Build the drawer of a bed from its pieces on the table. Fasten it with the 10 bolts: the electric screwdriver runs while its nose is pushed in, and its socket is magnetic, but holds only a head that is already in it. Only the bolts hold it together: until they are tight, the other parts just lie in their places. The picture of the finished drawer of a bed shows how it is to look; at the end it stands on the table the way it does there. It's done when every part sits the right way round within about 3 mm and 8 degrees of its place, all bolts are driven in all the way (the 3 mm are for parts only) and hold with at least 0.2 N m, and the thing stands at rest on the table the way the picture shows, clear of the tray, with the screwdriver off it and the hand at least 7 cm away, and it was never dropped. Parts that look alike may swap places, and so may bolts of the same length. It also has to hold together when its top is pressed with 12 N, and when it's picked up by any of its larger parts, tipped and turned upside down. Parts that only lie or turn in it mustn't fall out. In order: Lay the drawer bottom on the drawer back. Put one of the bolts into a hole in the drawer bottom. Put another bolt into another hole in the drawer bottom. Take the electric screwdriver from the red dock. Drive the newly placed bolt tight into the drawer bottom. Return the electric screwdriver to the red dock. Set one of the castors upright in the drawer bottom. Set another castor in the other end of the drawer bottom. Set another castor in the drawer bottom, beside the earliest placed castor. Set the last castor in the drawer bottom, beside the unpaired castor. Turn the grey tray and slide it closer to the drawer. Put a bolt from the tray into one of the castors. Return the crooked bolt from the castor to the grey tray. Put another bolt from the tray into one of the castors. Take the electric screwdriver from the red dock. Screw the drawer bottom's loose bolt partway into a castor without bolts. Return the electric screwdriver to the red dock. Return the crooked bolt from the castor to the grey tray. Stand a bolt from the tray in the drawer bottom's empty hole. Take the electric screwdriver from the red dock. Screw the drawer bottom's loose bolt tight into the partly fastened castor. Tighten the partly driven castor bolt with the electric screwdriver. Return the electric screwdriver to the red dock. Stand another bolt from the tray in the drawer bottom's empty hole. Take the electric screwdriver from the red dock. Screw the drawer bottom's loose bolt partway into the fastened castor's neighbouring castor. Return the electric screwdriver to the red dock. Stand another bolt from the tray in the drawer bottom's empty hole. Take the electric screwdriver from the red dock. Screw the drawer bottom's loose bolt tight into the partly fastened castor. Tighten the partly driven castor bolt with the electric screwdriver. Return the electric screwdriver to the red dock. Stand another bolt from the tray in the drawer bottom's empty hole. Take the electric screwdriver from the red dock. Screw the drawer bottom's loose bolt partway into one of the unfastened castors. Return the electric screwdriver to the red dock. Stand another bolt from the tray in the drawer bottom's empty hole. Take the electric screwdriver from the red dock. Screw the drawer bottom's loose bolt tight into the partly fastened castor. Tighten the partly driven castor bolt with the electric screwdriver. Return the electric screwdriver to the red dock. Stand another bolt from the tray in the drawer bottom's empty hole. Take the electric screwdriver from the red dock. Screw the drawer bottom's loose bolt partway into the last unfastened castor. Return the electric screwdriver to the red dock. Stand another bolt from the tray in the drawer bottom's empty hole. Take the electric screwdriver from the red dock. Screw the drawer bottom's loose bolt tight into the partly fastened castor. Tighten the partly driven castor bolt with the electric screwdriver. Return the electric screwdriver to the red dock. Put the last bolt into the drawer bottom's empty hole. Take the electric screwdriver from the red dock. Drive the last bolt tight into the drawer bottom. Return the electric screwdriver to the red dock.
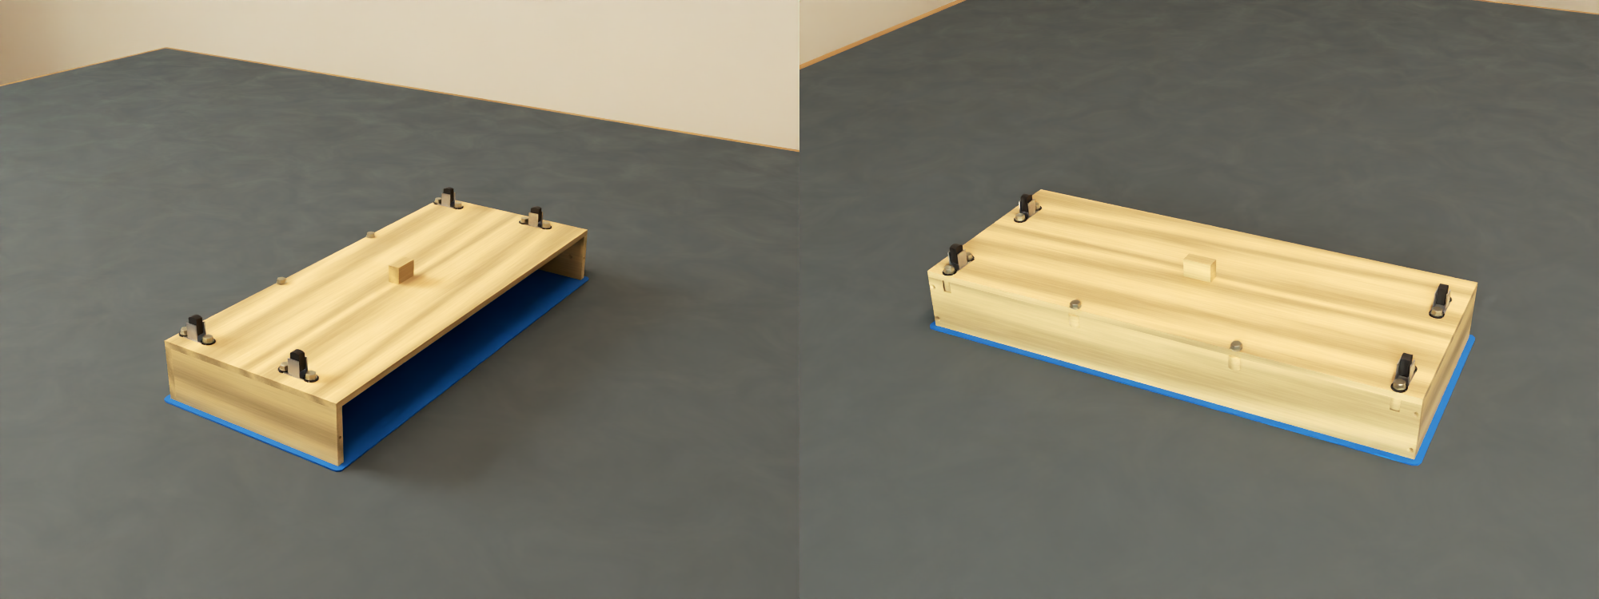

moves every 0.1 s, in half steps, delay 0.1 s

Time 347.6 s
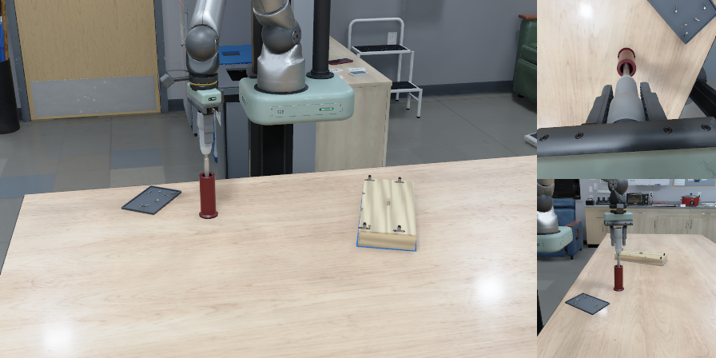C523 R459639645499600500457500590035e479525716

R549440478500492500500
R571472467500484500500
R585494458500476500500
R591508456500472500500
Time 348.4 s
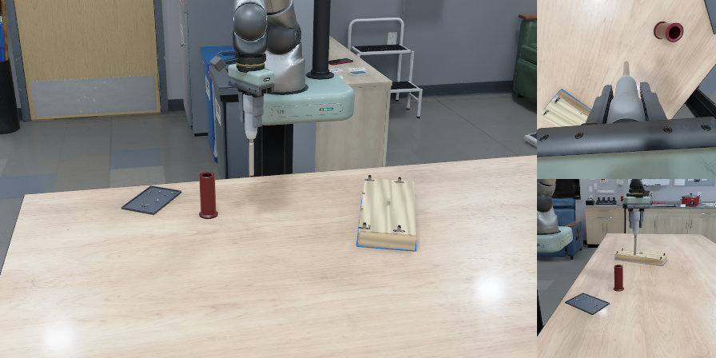C523 R492631630500600500431499572035e489527708

R588514462500470500500e518528459
R589514460500470500500
R589514457499472498500
R589514457499472498500
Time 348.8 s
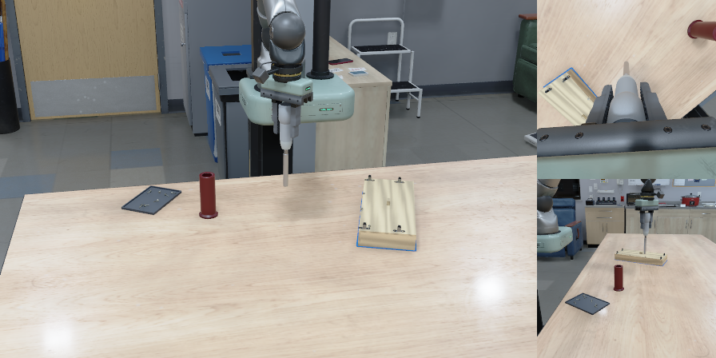C523 R512634622500600500417500555035e494534698

R589516457500470500500
R592516458498470501500
R595516461498472501500
R589518460500472500500
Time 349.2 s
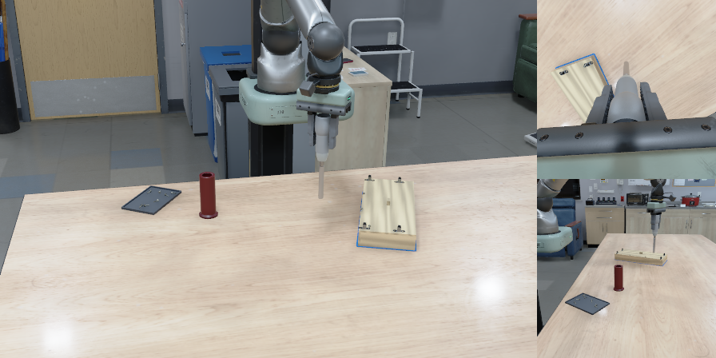C523 R529637614500600500407500538035e501541691

R582522458499474498500
R570524463499482498500
R559522474500488500500
R538522484e519536479
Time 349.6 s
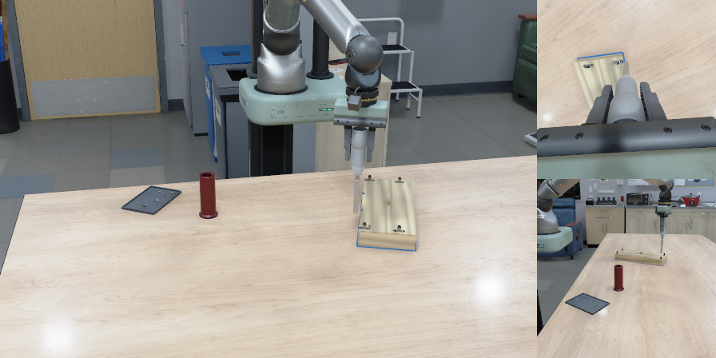C523 R549643604500600500402500519035e513555680

R519522492
R507514496499500498500
hold
hold
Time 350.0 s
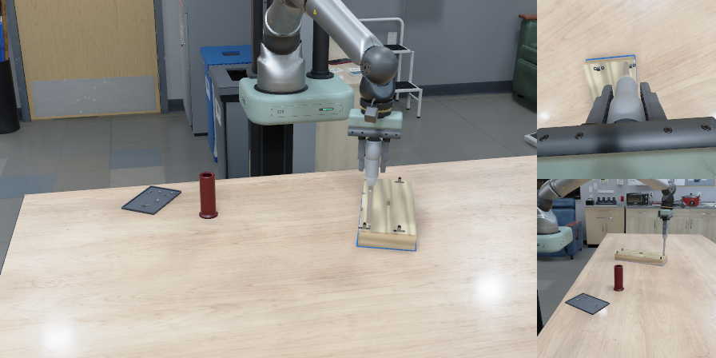C523 R554647603500600500402500517035e514559679

hold
hold
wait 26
R502502509
R506506516500500503500
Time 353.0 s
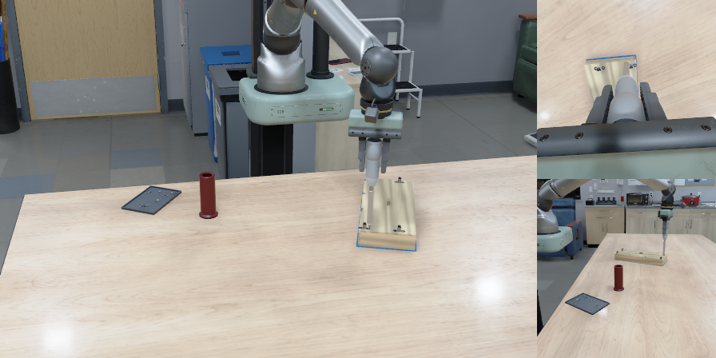C523 R554647603500600500402500517035e514558679

R507508518
R506510513500500503500
R504508507
hold
